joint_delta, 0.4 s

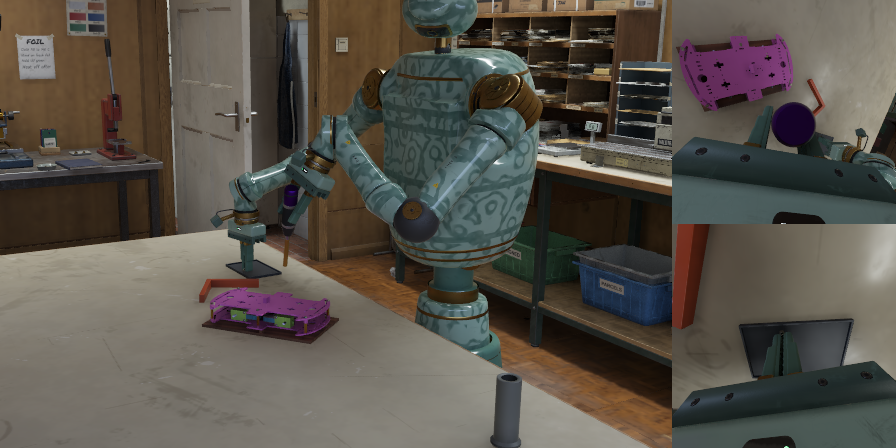R joints 15 53 -28 97 81 -97 -142, 382 -399 20, 0 0 -100, 23 -97 0, 2. L joints 48 3 -59 114 73 -132 136, 421 -60 234, 42 -26 -87, 20 -91 37, 31. Torso joints 365. Base. Camera 1194 1558 626, -47 -85 -23, -88 48 1

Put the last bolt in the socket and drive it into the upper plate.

R511531503541545466536502 L500500500501502498501469 B500500500
